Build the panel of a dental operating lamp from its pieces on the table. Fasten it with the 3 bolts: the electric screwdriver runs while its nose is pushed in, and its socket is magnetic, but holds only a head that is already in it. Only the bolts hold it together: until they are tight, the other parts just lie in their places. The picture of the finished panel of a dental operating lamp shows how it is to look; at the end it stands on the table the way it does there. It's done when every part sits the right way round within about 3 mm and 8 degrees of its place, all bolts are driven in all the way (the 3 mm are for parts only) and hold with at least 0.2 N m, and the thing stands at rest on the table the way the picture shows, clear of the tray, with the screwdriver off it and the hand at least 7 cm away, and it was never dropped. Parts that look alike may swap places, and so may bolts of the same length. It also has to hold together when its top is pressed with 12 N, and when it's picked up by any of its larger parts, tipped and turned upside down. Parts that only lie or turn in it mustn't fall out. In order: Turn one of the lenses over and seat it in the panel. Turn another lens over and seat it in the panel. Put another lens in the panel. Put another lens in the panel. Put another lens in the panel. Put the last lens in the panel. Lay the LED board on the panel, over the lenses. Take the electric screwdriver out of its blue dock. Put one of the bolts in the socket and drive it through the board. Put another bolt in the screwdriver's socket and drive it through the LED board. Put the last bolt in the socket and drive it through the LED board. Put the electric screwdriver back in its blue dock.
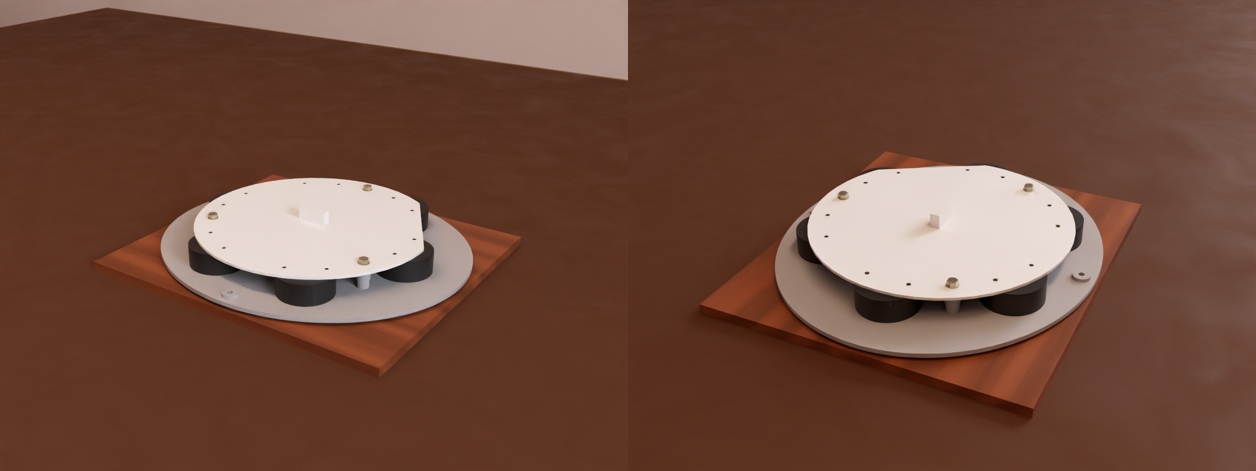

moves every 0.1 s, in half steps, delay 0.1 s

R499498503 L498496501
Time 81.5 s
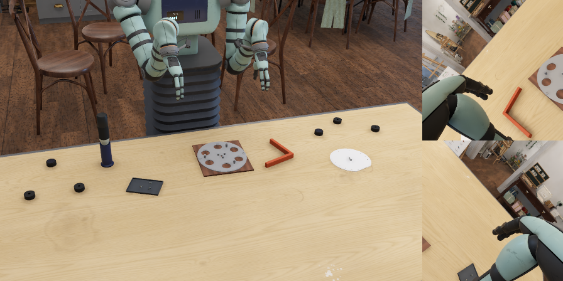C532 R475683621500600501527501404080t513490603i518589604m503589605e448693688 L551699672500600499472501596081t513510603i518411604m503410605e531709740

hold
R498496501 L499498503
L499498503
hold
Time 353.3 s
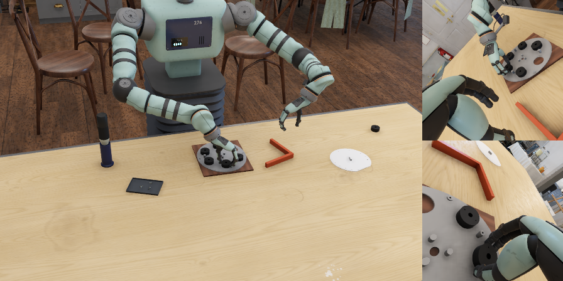C532 R519756621500600500594500467029t513517605i520560605m505560606e427693643 L576722632499600500590501544046t513490605i520431606m506432605e596690711

hold
R497494502m500493497
Rt501511498
R497498499t500509498m500494498
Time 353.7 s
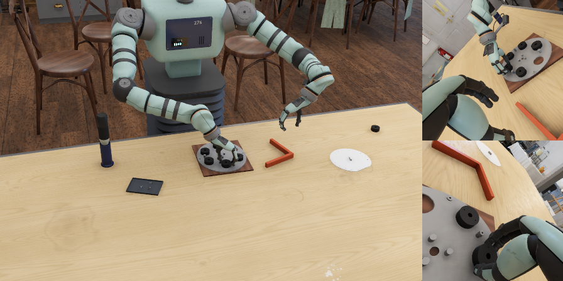C532 R519756621500600500594500467025t514520605i520557605m505558605e427693643 L577722632499600500590501544046t513490605i520431606m506432605e596690711

hold
hold
hold
R497500502
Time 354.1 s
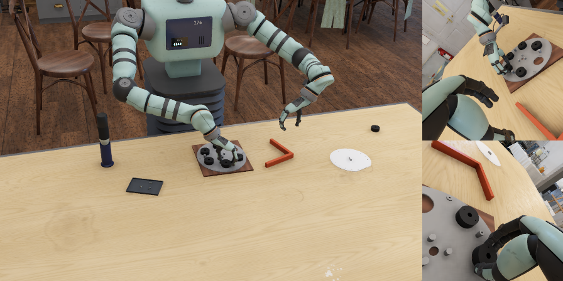C532 R519756621500600500594500467025t514520604i520557605m505558605e427693643 L577722632499600500590501544046t513490605i520431606m506432605e596690711

hold
hold
hold
hold
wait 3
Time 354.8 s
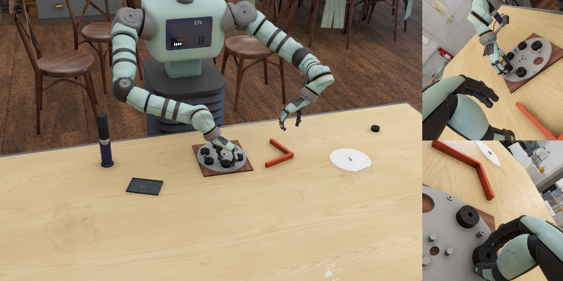C532 R519756621500600500594500467025t514521604i520557605m505558605e427693643 L576722632499600500590501544046t513490605i520431606m506432605e596690711

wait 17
R498496501
hold
R498496501t499508498
R500496500
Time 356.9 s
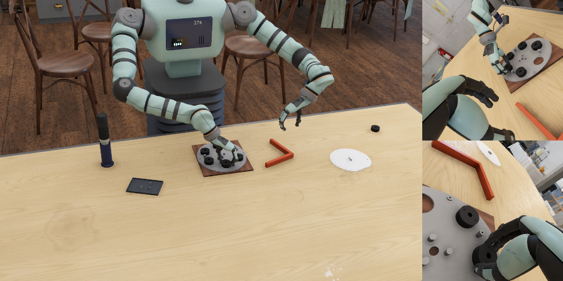C532 R519756621500600500594500467025t514520604i520557605m505558605e427693643 L576722632499600500590501544046t513490605i520431606m506432605e596690711

hold
hold
hold
hold
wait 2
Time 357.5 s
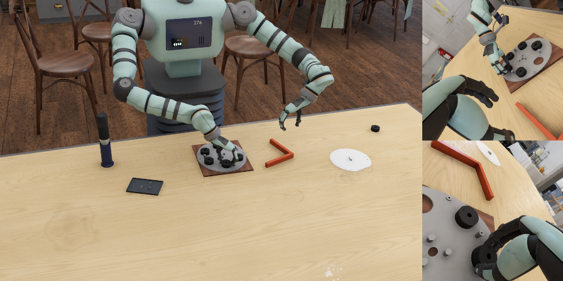C532 R519756621500600500594500467025t513520604i520557605m505558605e427693643 L576722632499600500590501544046t513490605i520431606m506432605e596690711

hold
hold
Rt501508498
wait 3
Rt500508499
hold
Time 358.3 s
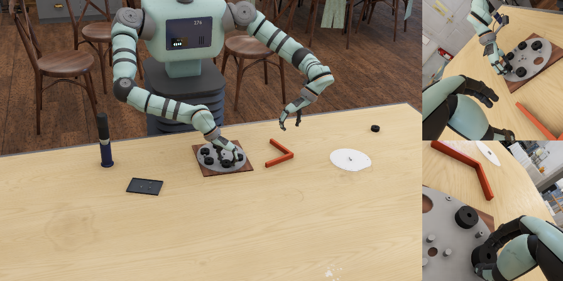C532 R519756621500600500594500467025t513520604i520557605m505558605e427693643 L576722632499600500590501544046t513490605i520431606m506432605e596690711

hold
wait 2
Rt501508498
hold
hold
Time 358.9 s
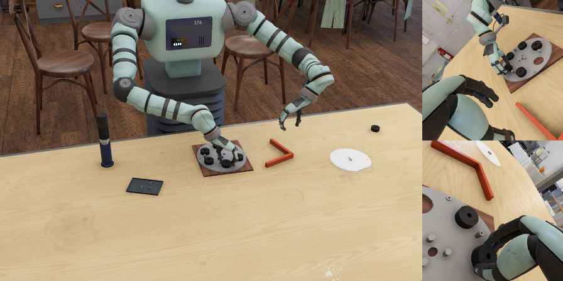C532 R519756621500600500594500467025t513520605i520557605m505558605e427693643 L576722632499600500590501544046t513490605i520431606m506432605e596690711

hold
hold
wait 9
Rt500504499i500498500m500497499
Rt500501500i500499500m500499500
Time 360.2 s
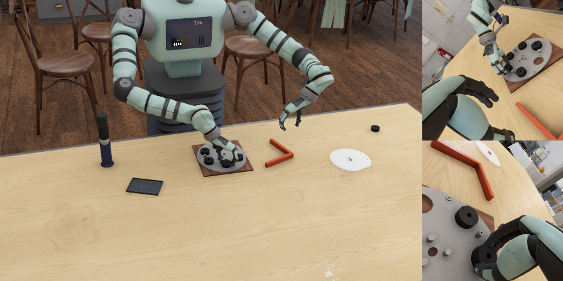C532 R519756621500600500594500467025t514520604i520557605m505558605e427693643 L576722632499600500590501544046t513490605i520431606m506432605e596690711

Rt500499500i500501500m500501500
Rt500498500i500502500m500502500
Rt500498500i500503500m500503500
Rt500497500i500503500m500504500
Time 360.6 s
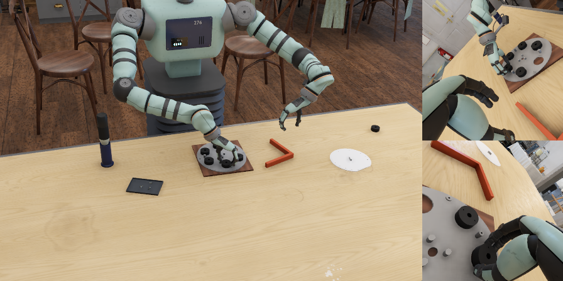C532 R519756621500600500594500467028t514518604i520559605m505559605e427693643 L576722632499600500590501544046t513490605i520431606m506432605e596690711

Rt500493500i500508500m500509500
Rt500493500i500508500
Rt499495500
hold
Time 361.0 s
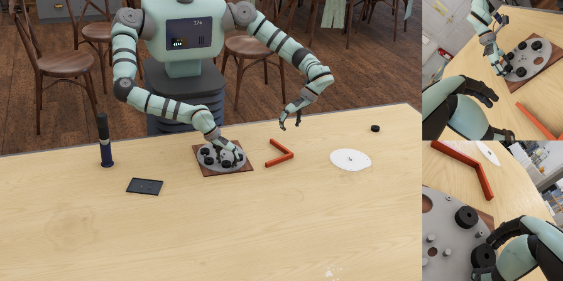C532 R519756620500600500594500467042t513512604i520566605m505568606e427693643 L576722632499600500590501544046t513490605i520431606m506432605e596690711

hold
Rt500499500
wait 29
R497498502
R498498504502500499500
R498498504
R497498502
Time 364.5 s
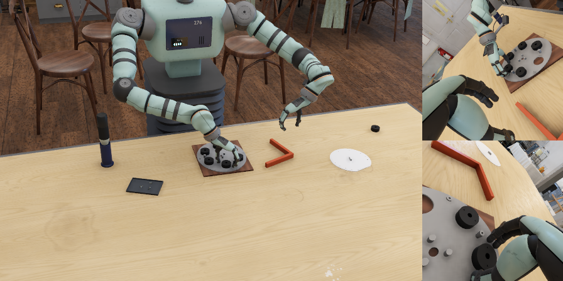C532 R519756621500600501594500467045t513510604i520568605m505569606e427693643 L576722632499600500590501544046t513490605i520431606m506432605e596690711

R497498502500498500500t500501500i500499500m500498500
Rt500507500i500493500m500493500
Rt500512500i500488500m500488500
Rt500512500i500488500m500487500
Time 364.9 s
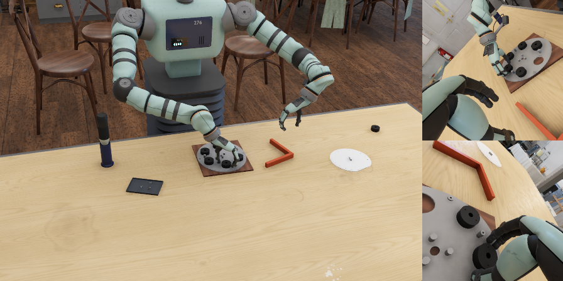C532 R519756621500600501595500467034t513515605i520562605m505563606e427693643 L576722632499600500590501544046t513490605i520431606m506432605e596690711

Rt500511500i500488500m500488500
Rt500502499i500500499m500499498
Rt500507498i499499499m500498497
Rt501509497m500497497
Rt501510498i499495499m500494498
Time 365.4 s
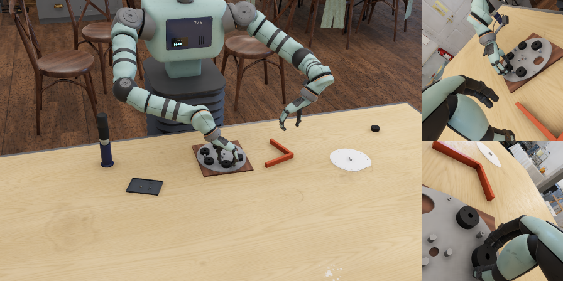C532 R519756621500600501595500467031t513516605i520560605m505560606e427693643 L577722632499600500590501544046t513490605i520431606m506432605e596690711

Rm500494499
hold
hold
hold
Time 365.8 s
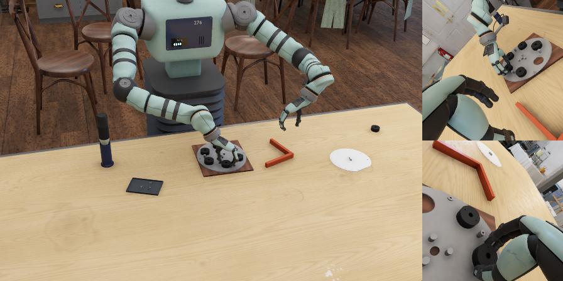C532 R519756621500600501595500467030t513517604i520560605m506560606e427693643 L576722632499600500590501544046t513490605i520431606m506432605e596690711

hold
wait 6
R498496501500498500500
R498498501500496500500
R498498501500494500500
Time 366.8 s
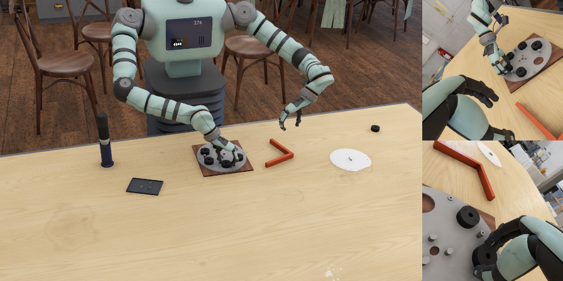C532 R519756621500600501595500468030t513517604i520560605m506560606e427693643 L576722632499600500590501544046t513490605i520431606m506432605e596690711

hold
R497498502500498500500
hold
hold
hold
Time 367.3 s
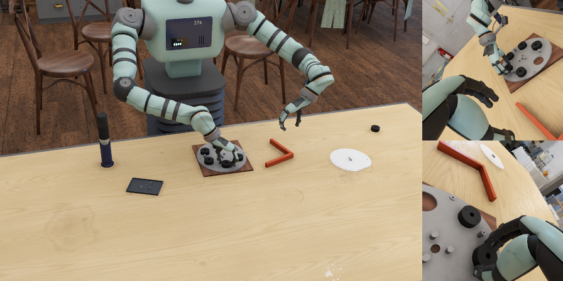C532 R519757621500600501596501471030t513517605i520560605m506560606e427693643 L576722632499600500590501544046t513490605i520431606m506432605e596690711

hold
hold
hold
hold
hold
hold
hold
hold
hold
Rt500509499
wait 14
Rt500508499m500495499
Rt500503500i500498500m500498500
Rt500499500i500501500m500501500
R498500501t500499500
Rt500498500i500502500m500502500
Rt500498500i500502500m500502500
Rt500496500i500505500m500505500
Rt500494500i500507500m500509500
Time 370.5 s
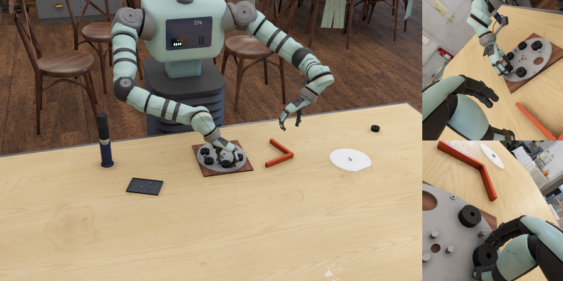C532 R519757621500600501596501471034t513515605i520562605m506562606e428693643 L576722632499600500590501544046t513490605i520431606m506432605e596690711

Rt500496500m500509499
Rm500507499
Rm500502500
Rm500498500
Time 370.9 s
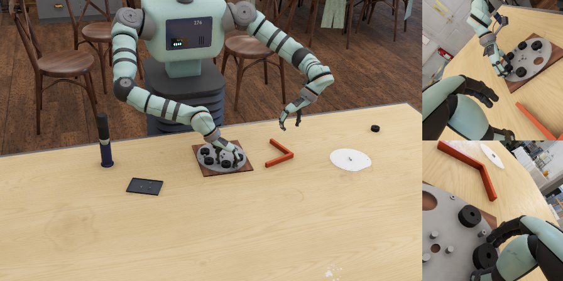C532 R519757621500600501596501471046t513510605i520568605m506571605e428693643 L576722632499600500590501544046t513490605i520431606m506432605e596690711

hold
hold
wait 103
R498492504 L499496506500498500500
R497486502 L505496511500494500500
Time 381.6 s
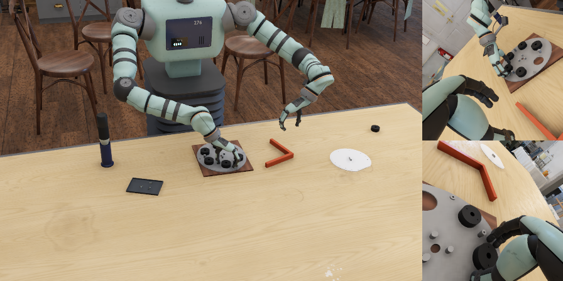C532 R519757621500600501596501471046t513510605i520569605m506569605e428693643 L576722632499600500590501544046t513490605i520431606m506432605e596690711

R496476500 L515496524500488500500m500499500
R493460500 L525492541500482500500
R482452497500506500500 L535492556500474500500t500501500i500499500
R465452493500514500500 L540490565500468500500
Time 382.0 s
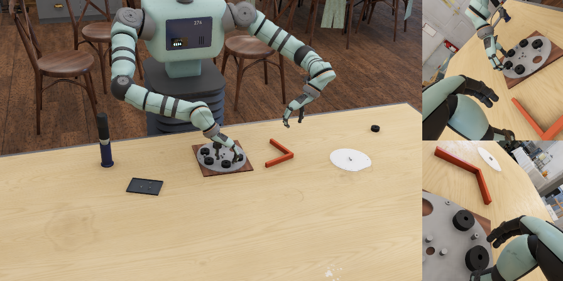C532 R518751620500600501595501470046t513510605i520569605m506569605e426690642 L581721639499600500584501554046t513490605i520431606m506431605e600690719

R446456484500520500500 L541490571500466500500m500499500e521496588
R428462479500526500500 L541492574500466500500
R416468474500530500500 L542492573502466499500t500501500i500499500
R412472472500532500500 L546492570502466499500
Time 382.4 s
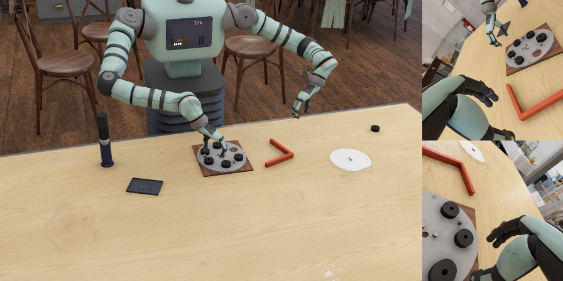C532 R505742616500600501589500454046t513510605i520569605m506569605e414686640 L591720654499600499567501575048t513491605i520431606m506430605e605689739

R413474474500532500500 L552492569500466500500e501484582
R414472475500532500500 L559494562500466500500
R415472477500532500500 L564494554503466501500
R417470476501532502500 L570496548503466501500
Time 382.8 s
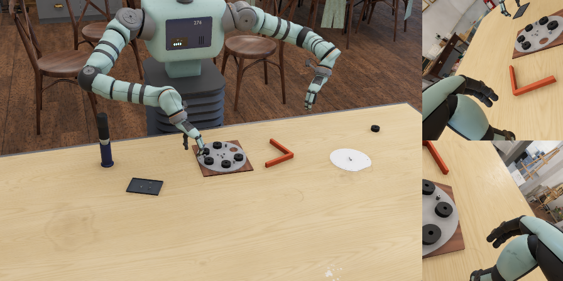C532 R486736610501600500575499433046t513510605i520569605m506569605e398683642 L604719669500600499545502589049t513491605i520430606m506430605e605684759

R415470473501534502500 L573498546502466499500
R414470471500534500500 L574498544502464499500e490498537
R414470471500532500500 L574496544502464499500
R410472473501532502500 L574498544501466497500
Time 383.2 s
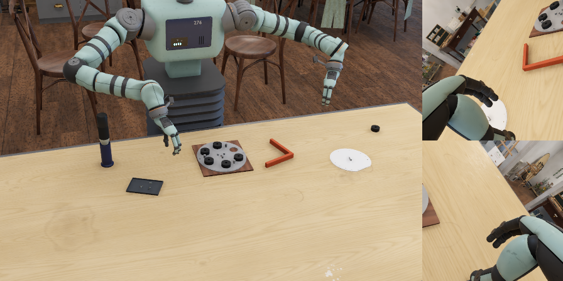C532 R465729603501600500553500415046t513510605i520569605m506569605e382675648 L622719680499600499516501599049t513492605i520430606m506430605e603682771

R413470474499532503500 L574502544501464497500
R421472476498530501500e464464518 L572506540502464499500
R436478481500526500500 L570512534500464500500
R455484488500518500500 L570524525500464500500
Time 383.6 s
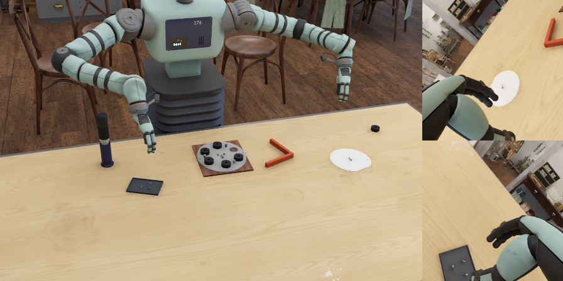C532 R449724598501600500534500406046t513510605i520569605m506569605e375669651 L637720688500600499492501600049t513492605i520430606m506430605e602681775

R471488492500510500500 L570534518502466499500
L571540512502466499500
L571544508501464497500
R498498501 L568548507501464497500
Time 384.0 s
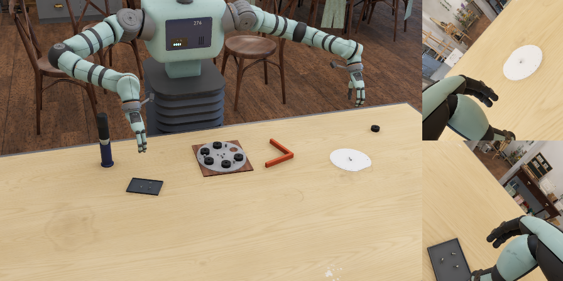C532 R444722596501600500528500404046t513510605i520569605m506569605e372666653 L655729692500600500463500593049t513492605i520430606m506430605e602685771

L567548506501464497500
L567548506499464498500
L566546504499466498500
L562542502502468499500
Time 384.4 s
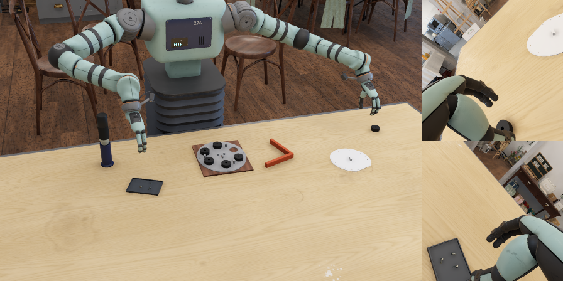C532 R444722596501600500528500404046t513510605i520569605m506569605e372666653 L668739694500600499442501581049t513492605i520430606m506430605e602688764

L552536501502472499500
L536526501501480497500
L520514502501490497500
L506504501501496497500
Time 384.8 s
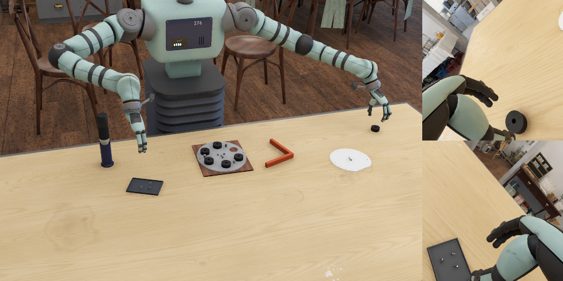C532 R444723596501600500528500404046t513510605i520569605m506569605e372666653 L679746694500600499428500570049t513492605i520430606m506430605e604691753

hold
hold
hold
hold
hold
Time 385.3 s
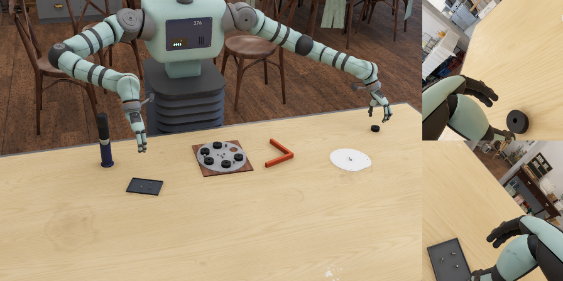C532 R444723596501600500528500404046t513510605i520569605m506569605e372666653 L679747694501600500427501569049t513492605i520430606m506430605e604691751

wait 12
L498498501
L497506499
L496516500
L497526499
L497532499
